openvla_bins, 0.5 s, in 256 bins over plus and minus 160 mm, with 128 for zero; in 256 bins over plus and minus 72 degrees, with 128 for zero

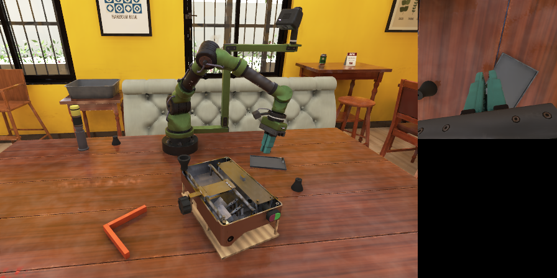R 224 42 984, -23 93 29, -48 -37 79, 8. Camera 535, 1 -91 -42

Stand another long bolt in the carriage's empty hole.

54 113 65 109 113 159 1
